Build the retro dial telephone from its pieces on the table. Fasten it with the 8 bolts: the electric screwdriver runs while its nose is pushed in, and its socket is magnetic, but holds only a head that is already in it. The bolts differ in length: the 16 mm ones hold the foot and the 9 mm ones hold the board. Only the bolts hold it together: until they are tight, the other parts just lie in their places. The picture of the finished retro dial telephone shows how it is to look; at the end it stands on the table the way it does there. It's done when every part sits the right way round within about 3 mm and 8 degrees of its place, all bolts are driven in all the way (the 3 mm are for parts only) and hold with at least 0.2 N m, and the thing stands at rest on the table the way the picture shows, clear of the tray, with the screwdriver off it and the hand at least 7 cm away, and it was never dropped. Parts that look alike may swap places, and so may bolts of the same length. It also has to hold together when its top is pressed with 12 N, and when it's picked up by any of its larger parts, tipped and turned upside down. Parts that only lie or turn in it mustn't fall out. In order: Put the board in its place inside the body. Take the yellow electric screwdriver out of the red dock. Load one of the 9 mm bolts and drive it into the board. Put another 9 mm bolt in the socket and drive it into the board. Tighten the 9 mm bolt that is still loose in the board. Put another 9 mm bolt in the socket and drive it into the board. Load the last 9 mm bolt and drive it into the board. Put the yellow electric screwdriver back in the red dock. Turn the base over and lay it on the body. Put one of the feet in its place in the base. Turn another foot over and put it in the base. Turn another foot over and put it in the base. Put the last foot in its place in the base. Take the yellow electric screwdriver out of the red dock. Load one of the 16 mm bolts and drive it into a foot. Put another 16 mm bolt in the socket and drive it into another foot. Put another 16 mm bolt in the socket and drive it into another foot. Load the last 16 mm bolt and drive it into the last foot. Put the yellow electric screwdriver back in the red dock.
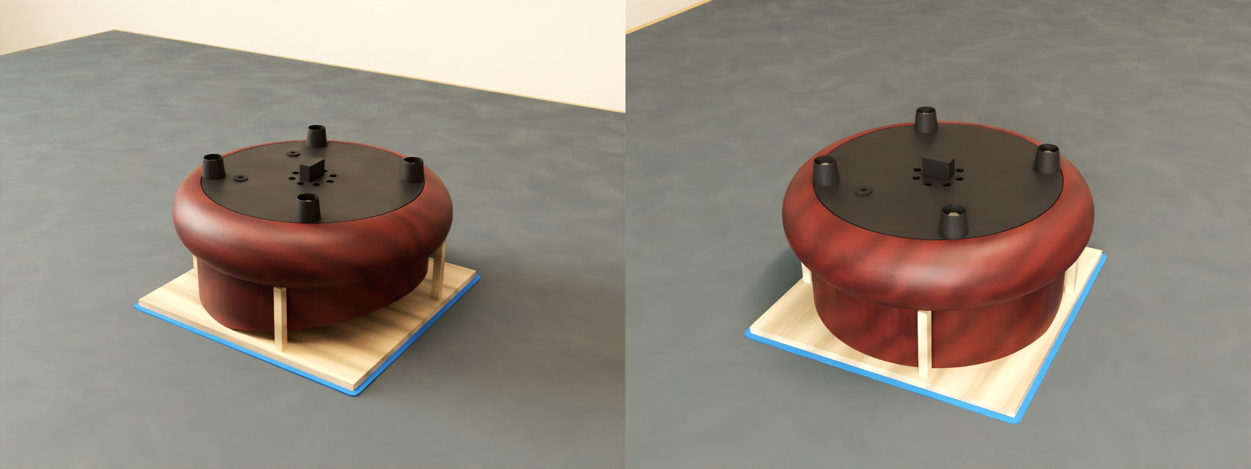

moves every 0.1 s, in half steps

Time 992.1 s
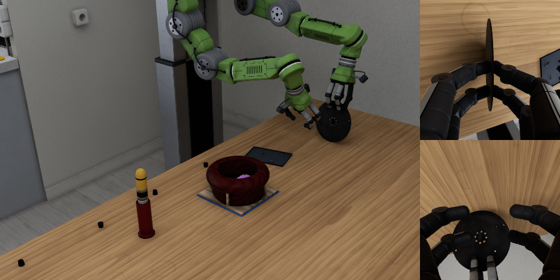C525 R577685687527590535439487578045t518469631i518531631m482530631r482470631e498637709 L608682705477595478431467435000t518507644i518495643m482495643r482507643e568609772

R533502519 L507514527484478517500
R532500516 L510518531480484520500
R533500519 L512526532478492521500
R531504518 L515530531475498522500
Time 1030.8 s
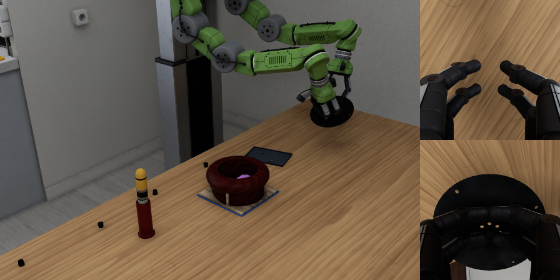C525 R597681688527592530468479592000t518494627i518505626m482509628r482490629e512630706 L611683733481596478405487527024t518520646i518480647m482480647r482519646e558628787

R475478454503534512500 L464484508519566462500
R473482453505532513500 L467486505520560470500
R473482453503534512500 L472490503520552476500
R476482452503534512500 L481494503515538485500
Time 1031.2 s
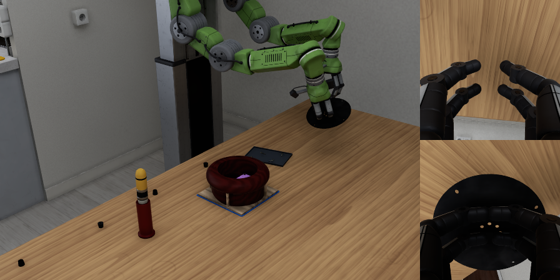C525 R591677678526593526495475597000t518494627i518505626m482509628r482490629e510628703 L605681734498600497424500565024t518520646i518480647m482480647r482519646e551630789

R477482453504534511500 L488496503510522491500
R476482452502534510500 L493498501504510495500
R473484453502534510500
R469488456502534510500
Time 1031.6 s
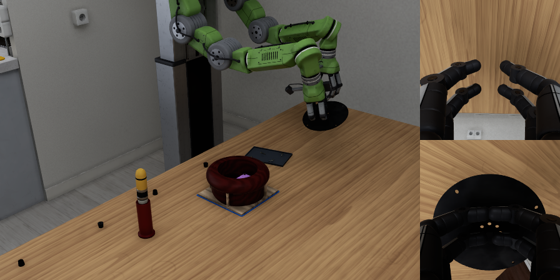C525 R586674667525594522523473593000t518494627i518505626m482509628r482490629e509626699 L605681734501600500429500570024t518520646i518480647m482480647r482519646e550630789

R466492459504534511500
R463492460504534511500
R464494458502534510500 L499498502
R466494459502534510500
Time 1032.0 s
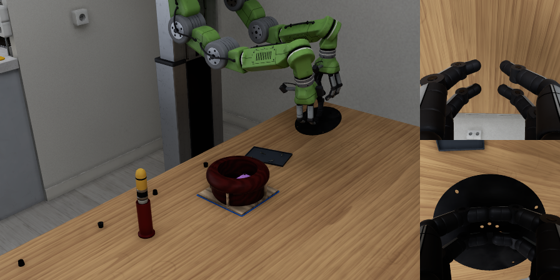C525 R578673657523596518549473583000t518494627i518505626m482509628r482490629e507624697 L605681734500600500428500570024t518520646i518480647m482480647r482519646e550630789

R465494460502534510500
R465494460502534510500
R463496460502536510500
R462494461503536508500
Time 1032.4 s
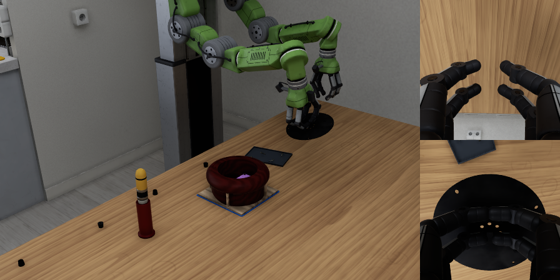C525 R570672648520597514571476566000t518494627i518505626m482509628r482490629e505623694 L605681734500600500428500570024t518520646i518480647m482480647r482519646e550630789

R462494463503534508500
R461496465502534510500
R461494465500534509500
R460494467501534507500
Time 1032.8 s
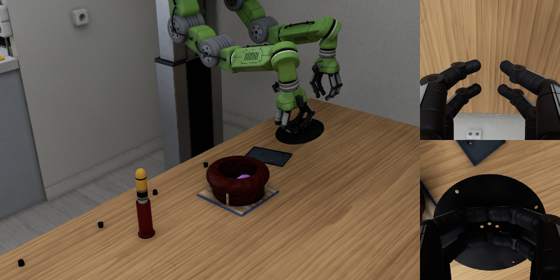C525 R562672639517598511587479544000t518494627i518505626m482509628r482490629e503621692 L605681734500600500428500570024t518520646i518480647m482480647r482519646e550630789

R459494469501534507500
R457496468502536510500
R457496470503536508500
R458496470501534507500
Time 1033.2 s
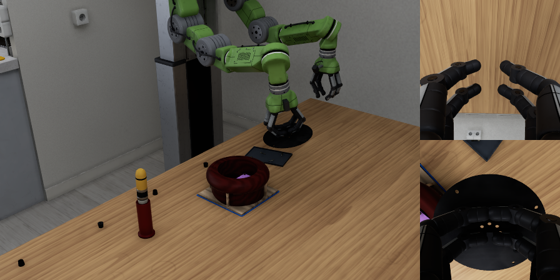C525 R552672632514599509597484518000t518494627i518505626m482509628r482490629e500619689 L605681734500600500428500570024t518520646i518480647m482480647r482519646e550630789

R458500470501534507500
R457502474501536507500
R453506477500536509500
R451508478500534509500
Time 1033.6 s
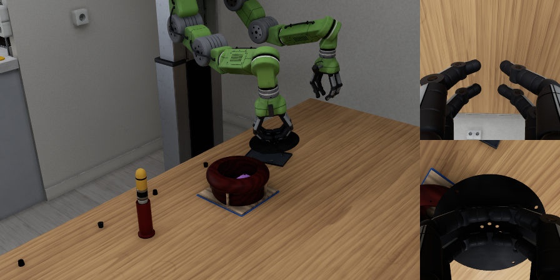C525 R542673626511599507599490491000t518494627i518505626m482509628r482490629e497619688 L604681734500600500428500570024t518520646i518480647m482480647r482519646e550630789

R451508478501534507500
R453510477501536507500e488508492
R453510477499536506500
R454512475499536506500m500488493
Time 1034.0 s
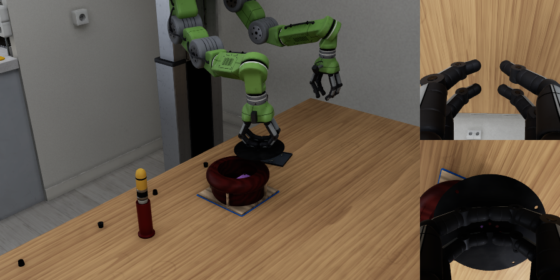C525 R532676620508600505593495464000t518494627i518505626m482509628r482490629e494620686 L605681734500600500428500570024t518520646i518480647m482480647r482519646e550631789

R454514475499534506500
R453522479499534508500
R453528483499534508500
R457536488499532506500
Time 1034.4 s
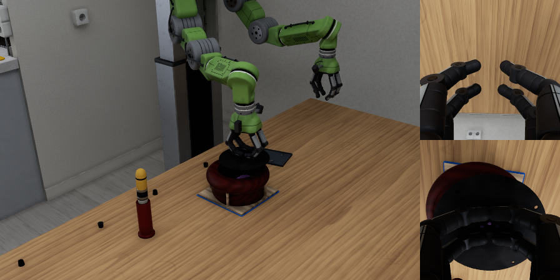C525 R521682615503600504581500441000t518494627i518505626m482509628r482490629e491621685 L604681734500600500428500570024t518520646i518480647m482480647r482519646e550631789

R465536491500526504500
R475526493498518504500
R485514495497512501500
hold
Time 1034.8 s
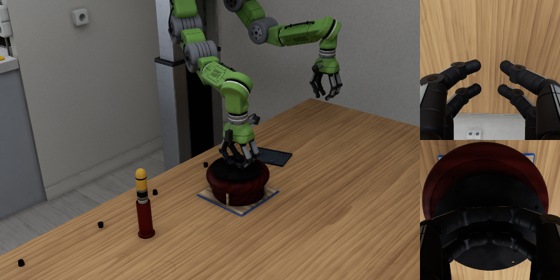C525 R516688614502600504573501431000t518494627i518505626m482509628r482490629e489623684 L604681734500600500428500570024t518520646i518480647m482480647r482519646e550631789

hold
R499496502499500502500
hold
hold
hold
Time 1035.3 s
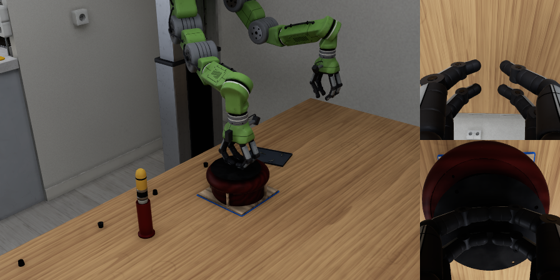C525 R516688613502600504573501431000t518494627i518505626m482509628r482490629e489623684 L604681734500600500428500570024t518520646i518480647m482480647r482519646e550631789

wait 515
R500496504t500503498i500494496m500490494r500511493
R502496510t500502499i500496497m500492495r500510494
R504496515t500501499i500497498m500493496r500509495
R506498520t500501500i500498499m500494497r500508496
